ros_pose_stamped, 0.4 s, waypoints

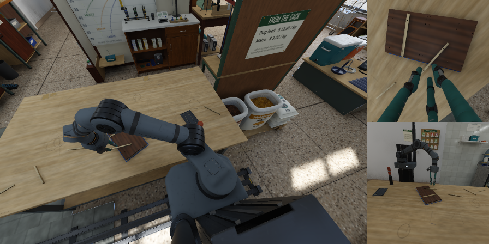R 429 492 87, 23 1 -97, -14 -99 -4, 34. Base. Camera 8 149 804, 54 -16 -83, -29 -96 0
pose: {position: {x: 0.4287, y: 0.4918, z: 0.0870}, orientation: {x: -0.990, y: 0.074, z: -0.118, w: 0.012}}
gripper: {position: 0.0337}
base: {forward: 0.0000, left: 0.0000, turn_left: 0.000}

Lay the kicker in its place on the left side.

pose: {position: {x: 0.4346, y: 0.4841, z: 0.0943}, orientation: {x: -0.921, y: 0.388, z: -0.038, w: 0.019}}
base: {forward: 0.0000, left: 0.0001, turn_left: 0.000}
